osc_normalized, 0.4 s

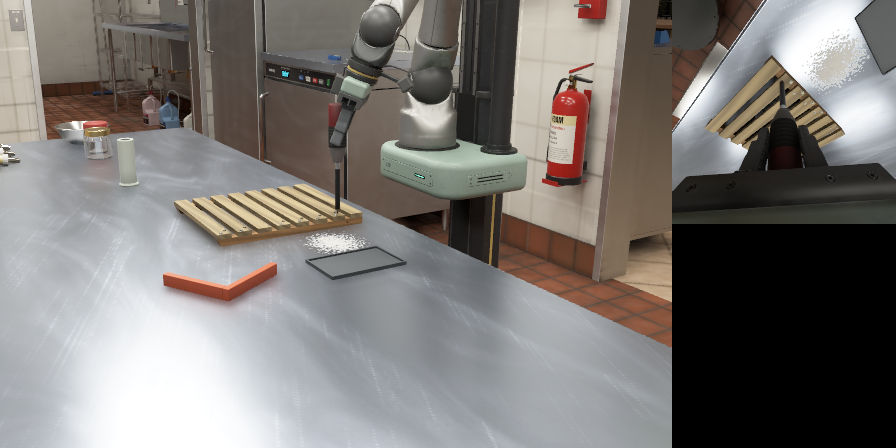R 445 268 180, 28 -21 -94, 62 78 1, 35. Base. Camera 1147 1540 455, -46 -84 -30, -88 48 0

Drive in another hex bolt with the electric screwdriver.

[0.000, 0.000, -0.025, 0.000, 0.000, 0.000, 0.54, 0.000, 0.000, 0.000]
